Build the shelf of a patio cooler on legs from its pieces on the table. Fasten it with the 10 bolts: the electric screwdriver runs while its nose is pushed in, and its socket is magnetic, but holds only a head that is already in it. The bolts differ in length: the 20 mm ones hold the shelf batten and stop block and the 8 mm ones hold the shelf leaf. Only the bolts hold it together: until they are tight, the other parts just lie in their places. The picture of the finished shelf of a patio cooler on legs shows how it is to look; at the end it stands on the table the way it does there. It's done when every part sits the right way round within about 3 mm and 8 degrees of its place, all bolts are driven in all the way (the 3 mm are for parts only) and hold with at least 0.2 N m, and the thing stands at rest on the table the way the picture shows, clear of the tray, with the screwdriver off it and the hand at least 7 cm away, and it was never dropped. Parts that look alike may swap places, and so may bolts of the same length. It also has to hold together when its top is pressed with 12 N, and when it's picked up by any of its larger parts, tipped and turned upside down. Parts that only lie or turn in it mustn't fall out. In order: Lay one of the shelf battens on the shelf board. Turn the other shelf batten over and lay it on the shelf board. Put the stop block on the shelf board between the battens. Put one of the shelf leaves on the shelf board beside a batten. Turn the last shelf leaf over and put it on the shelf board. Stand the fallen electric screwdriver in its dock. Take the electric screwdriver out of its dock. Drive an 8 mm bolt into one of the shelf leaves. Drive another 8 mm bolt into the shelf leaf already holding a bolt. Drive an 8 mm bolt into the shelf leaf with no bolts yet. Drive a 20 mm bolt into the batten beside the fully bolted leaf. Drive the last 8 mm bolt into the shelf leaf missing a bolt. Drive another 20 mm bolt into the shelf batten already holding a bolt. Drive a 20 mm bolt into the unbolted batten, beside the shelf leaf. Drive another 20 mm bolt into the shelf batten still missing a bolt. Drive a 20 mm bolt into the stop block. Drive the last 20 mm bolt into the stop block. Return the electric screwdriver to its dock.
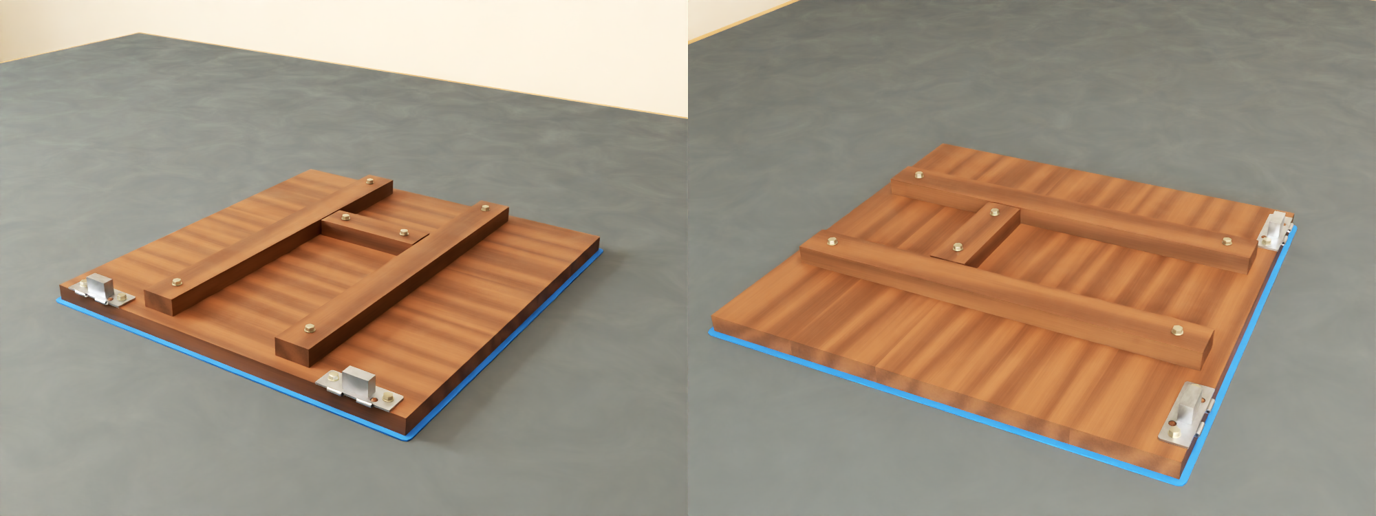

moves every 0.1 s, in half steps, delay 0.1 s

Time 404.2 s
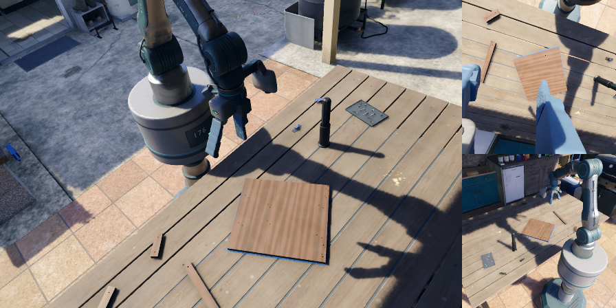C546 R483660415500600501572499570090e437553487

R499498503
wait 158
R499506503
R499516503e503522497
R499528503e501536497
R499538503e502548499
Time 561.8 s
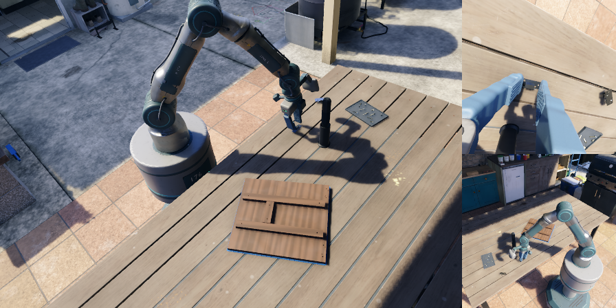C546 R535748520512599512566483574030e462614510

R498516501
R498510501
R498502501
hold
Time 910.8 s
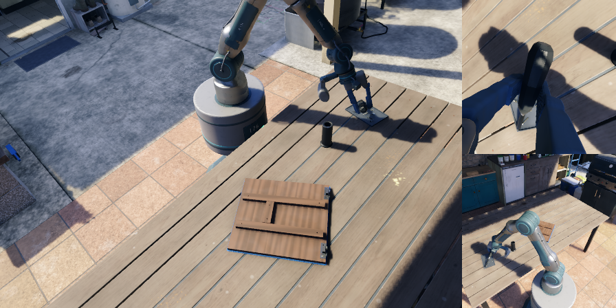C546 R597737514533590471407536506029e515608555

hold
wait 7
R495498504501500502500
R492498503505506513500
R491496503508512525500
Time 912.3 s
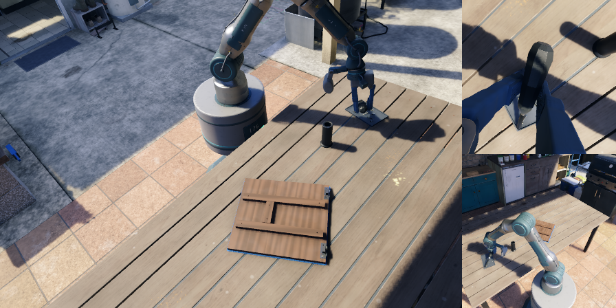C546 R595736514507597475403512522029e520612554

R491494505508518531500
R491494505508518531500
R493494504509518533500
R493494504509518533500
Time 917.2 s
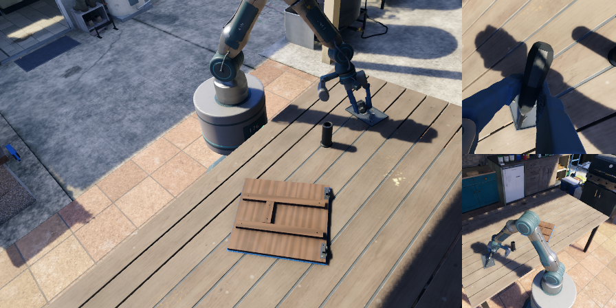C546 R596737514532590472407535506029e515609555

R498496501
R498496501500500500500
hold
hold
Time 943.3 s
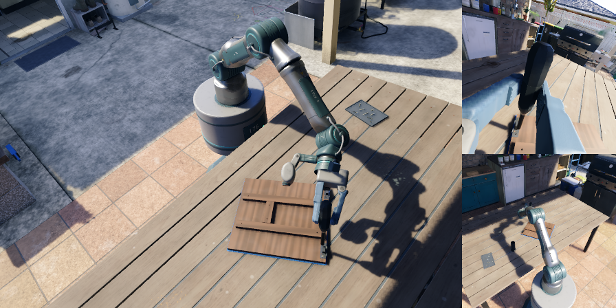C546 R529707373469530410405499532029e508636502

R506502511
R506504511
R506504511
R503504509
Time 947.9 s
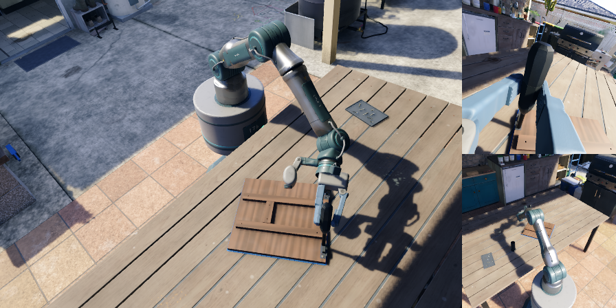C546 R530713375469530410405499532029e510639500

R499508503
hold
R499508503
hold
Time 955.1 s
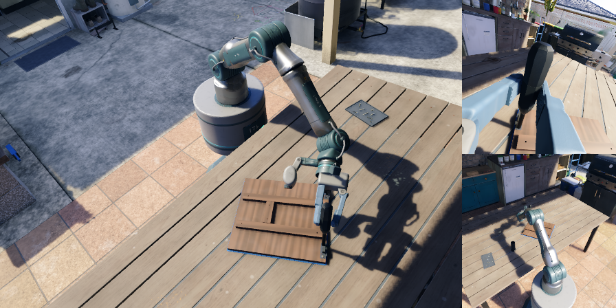C546 R530713375469530410405500532029e510639500

hold
R501490502
R501470504
R504452511
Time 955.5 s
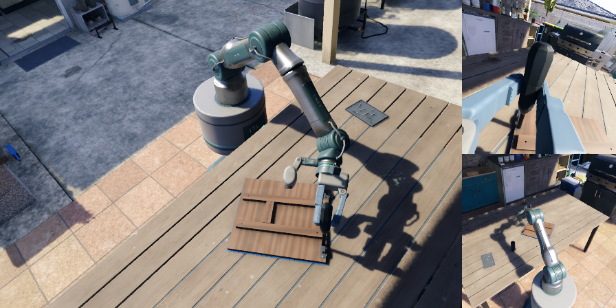C546 R531713375469530410405499532029e510638501

R510438522
R522450547
R538476574
R548490591500500500500
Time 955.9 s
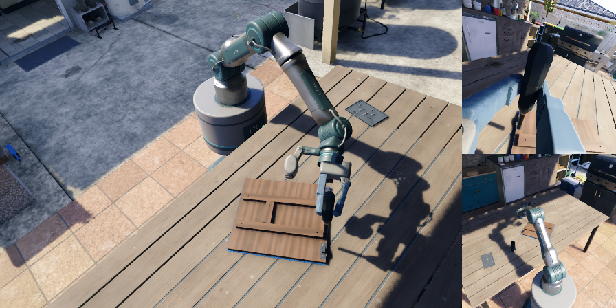C546 R533704380470530410405500532029e509632506

R550492597502502499500
R549492595
R549496595
R549500595
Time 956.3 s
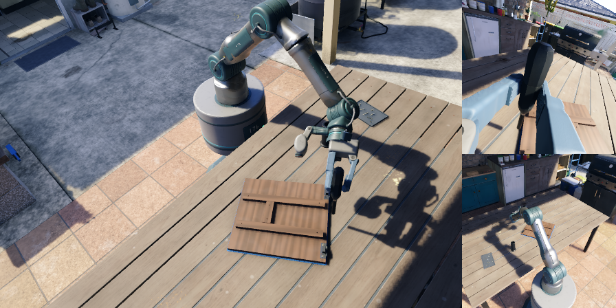C546 R543703399469531410405500532029e514625516

R548500598
R549500595502502499500
R549498595
R549496595
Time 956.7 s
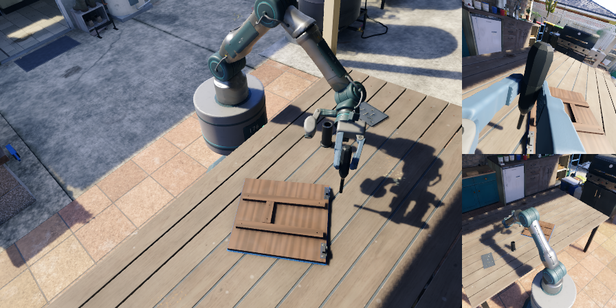C546 R553703418469531410405499532029e518622526

R547496596502500499500
R549498593
R551500593
R552500592
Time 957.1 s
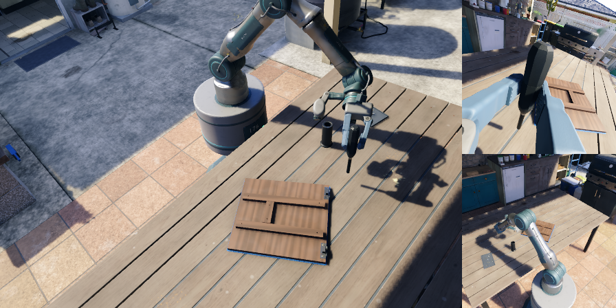C546 R564703438469533411405499532029e523620536

R551496593502502499500
R549496593
R547498594
R549500593
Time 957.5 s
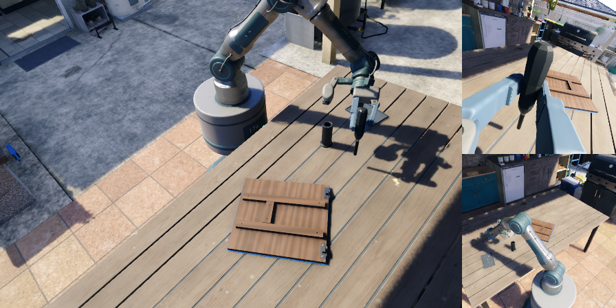C546 R574703457469533411406499533029e528620545

R551500593501500497500
R549500595
R547498594
R547498594
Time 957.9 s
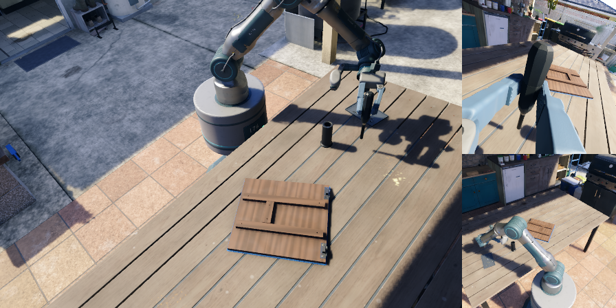C546 R585703477469534411406499533029e533621554

R547498594502502499500
R547498594
R547498594
R547498594501500497500
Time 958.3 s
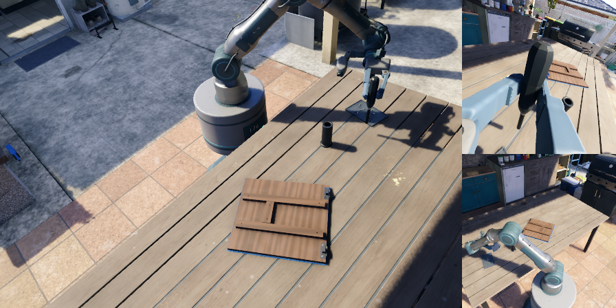C546 R595703497468535412406499534029e539625564

R545500595
R541510583
R534526569
R524534545
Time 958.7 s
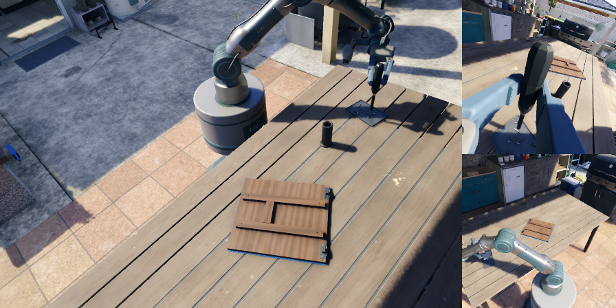C546 R605704516469536412406500534029e544630573

R513532525
R501520510
hold
hold
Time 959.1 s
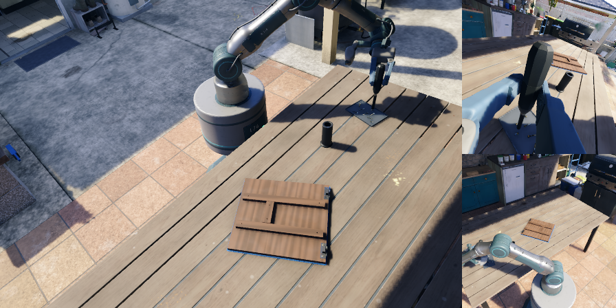C546 R608711522468535412406500534029e549636576

hold
hold
R498496501
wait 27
R498496501
R500498506
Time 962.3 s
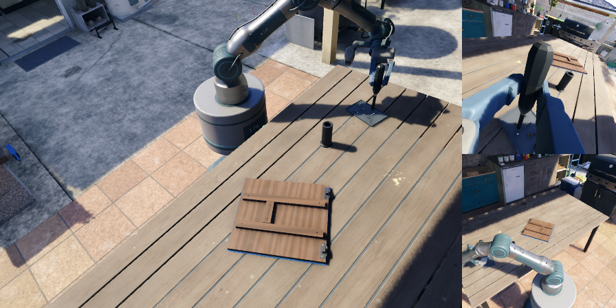C546 R608711522468536412406500534029e549636576

R499502511
R500504513
R499502509
hold
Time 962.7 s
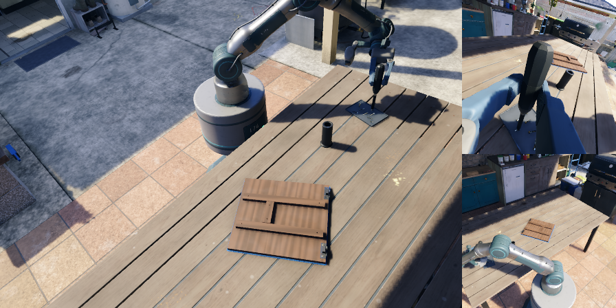C546 R609713524469536412406500534029e549637577

R497498503
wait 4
R497496499
R497498499
hold
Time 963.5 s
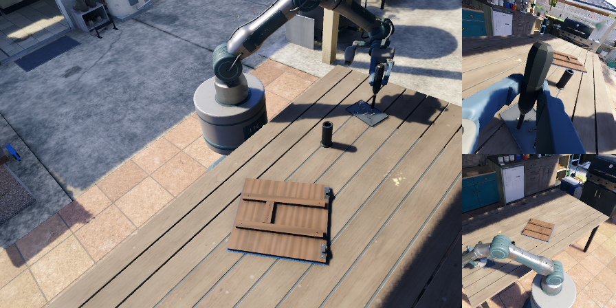C546 R609713525468536412406500534029e549638577

R497500499
R497500499
R496500501
R496500501
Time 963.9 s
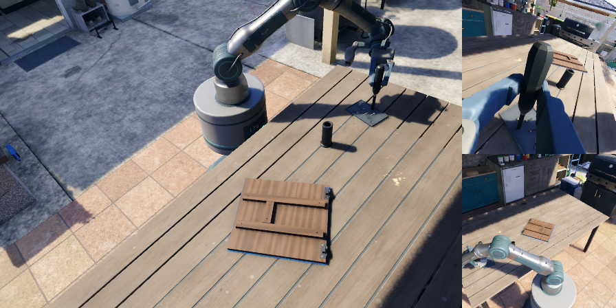C546 R609714524468536412406500534029e550638577

R496500501
R496500501
R496500501
R498500501
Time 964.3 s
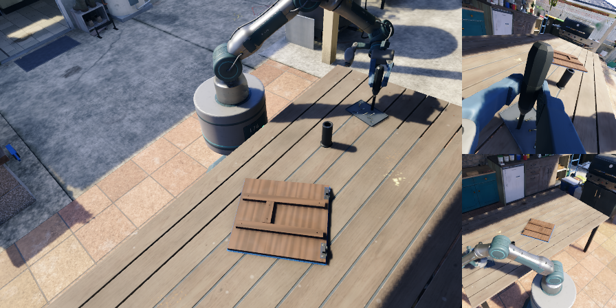C546 R609714525468536412406500534029e550638577

R498496501
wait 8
R497496499
hold
R499498496
R501498496
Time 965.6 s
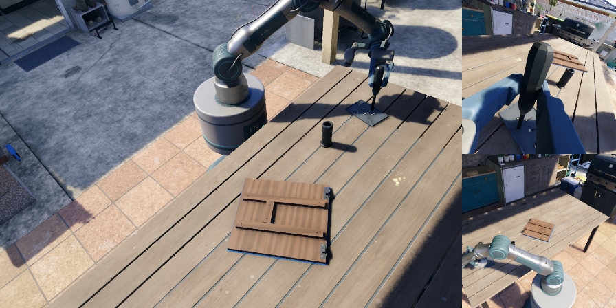C546 R609715525468536412406500534029e550638577

R502498493
R502498493
R502496493
R502496493
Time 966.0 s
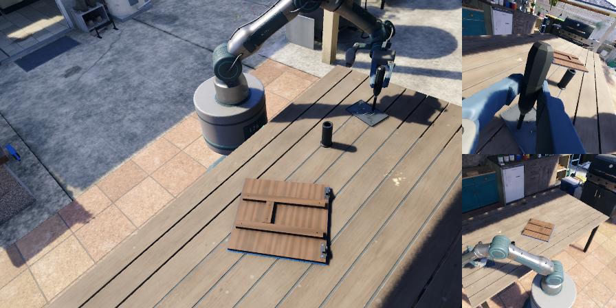C546 R610715523468536412406499534029e550639577

R502498493
R502498493
R502498493
R502498493
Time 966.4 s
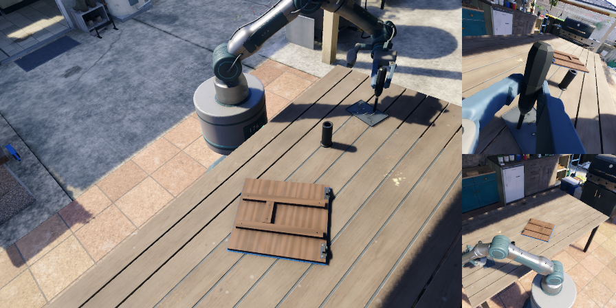C546 R610715522468536412406500534029e551640576

R503498495
R501498496
R500498494
R501498491
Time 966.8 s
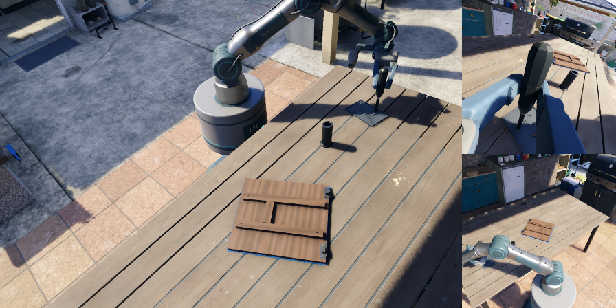C546 R611715521468536412406500534029e551640575

R501496491
R500496494
R500496494
R502496493
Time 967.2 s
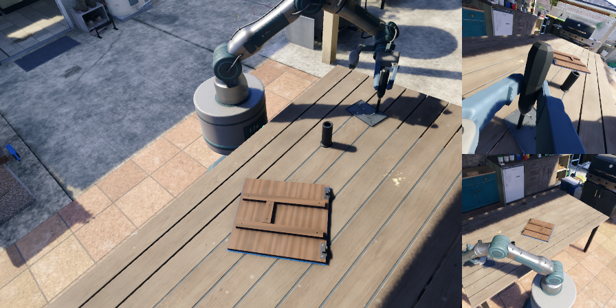C546 R612715519468536412406500534029e552641575

R502496493
R502498493
R502498493
R502496493
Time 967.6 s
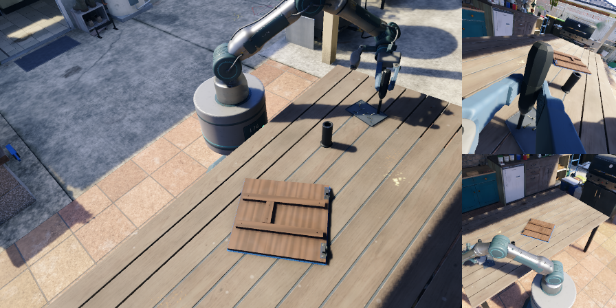C546 R613715518468536412406500534029e552641574

R502496493
R502496493
R500498494
R500498494
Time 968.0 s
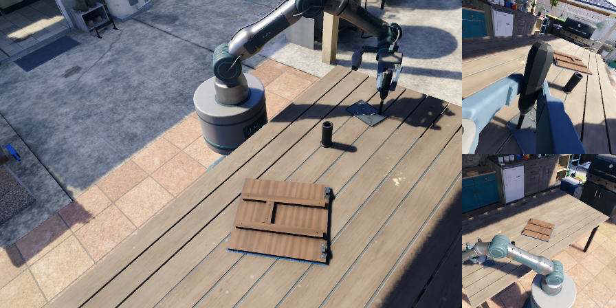C546 R614715516468536412406500534029e553642573

R503498495
R502498493
R502498493
R502498493
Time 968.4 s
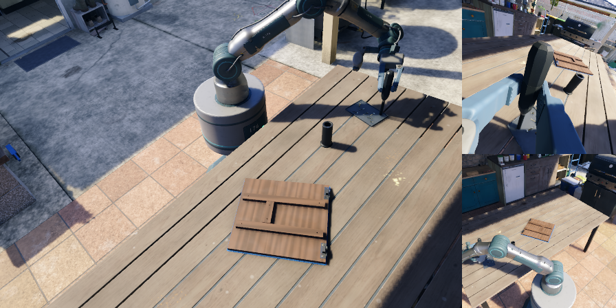C546 R615715515468536412406500534029e553643573

R502496493
R501492496
R499486496
R497478499
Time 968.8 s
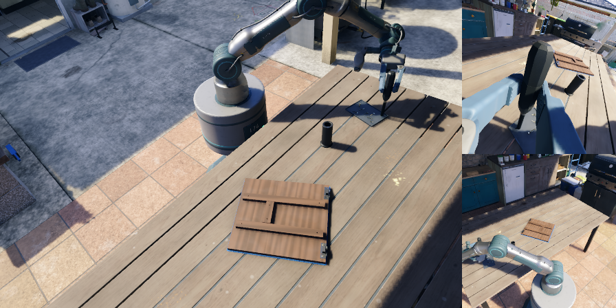C546 R616714514468536412406499534029e553643572

R494474502
R491480503504506499500
R487488505506512498500
R480496505509518495500
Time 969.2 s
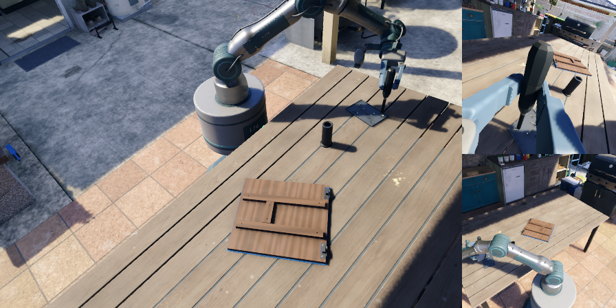C546 R615711514466538414407499536029e552642572

R475500506512522492500
R469502508516528490500
R467504509518530490500
R467508509517532488500
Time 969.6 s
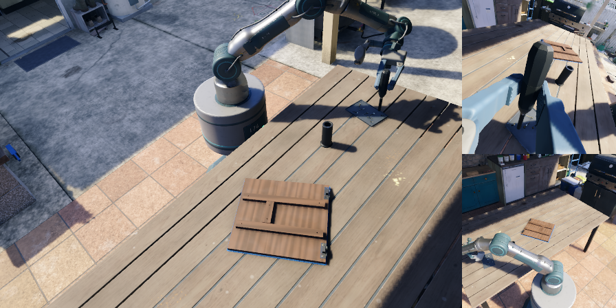C546 R610712516455547425414500552029e552642569

R469508508516532486500
R468508511516532486500
R468508511514532487500
R470510510514532485500
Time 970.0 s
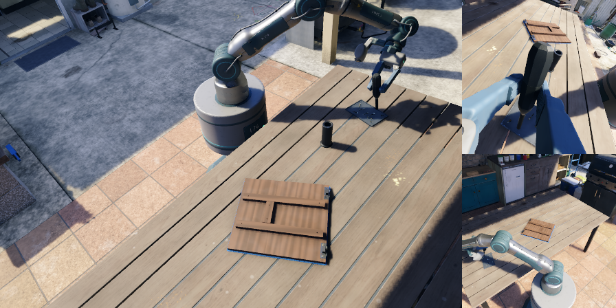C546 R604714518444560443428500570029e552641565

R470512510513532483500
R470512512513532483500
R468510513511530483500
R470512512511530482500
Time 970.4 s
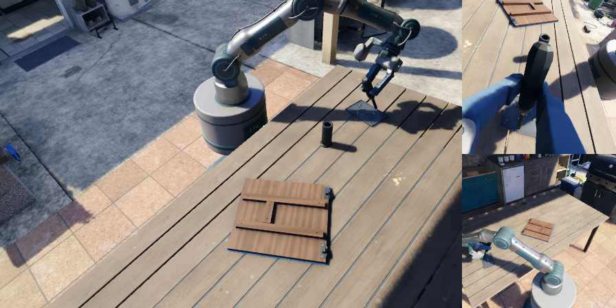C546 R598718520440571462446500584029e549638560

R470512512508532480500
R470514510508532480500
R472514510508532480500
R472514510508530480500
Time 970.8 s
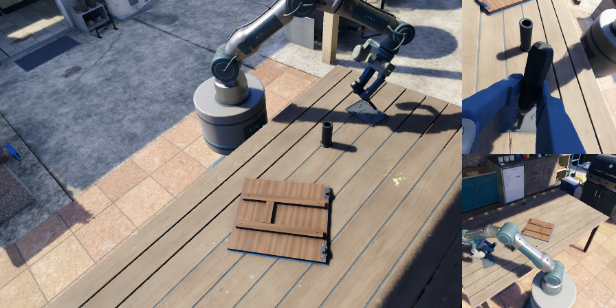C546 R592721523444580480467501594029e544632556

R472512510506530479500
R472514510504532480500
R473514509502532480500
R477514508502528480500
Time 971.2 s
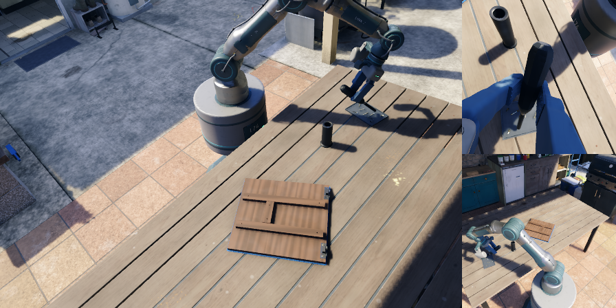C546 R587725525453588495489500599029e536625552

R482512508501524483500
R485508505500518487500
R489506504499512492500
R492500503500506494500
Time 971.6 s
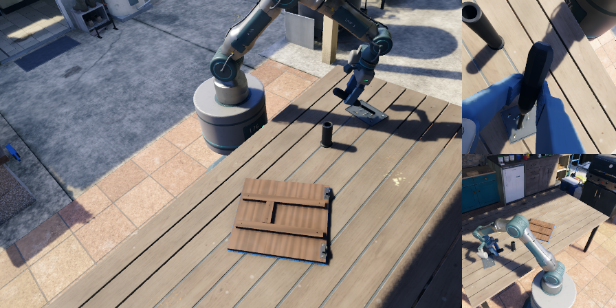C546 R583728526462593502505500600029e530620551

hold
hold
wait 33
R499496498
R500500494499496496500
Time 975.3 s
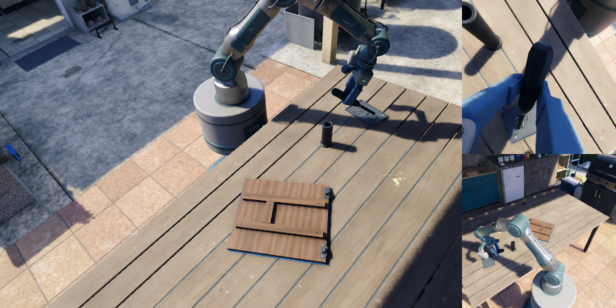C546 R583729526464593502507500600029e529619551

R500506487499492492500
R499512484500488487500
R502512480499486485500
R504512482499486485500
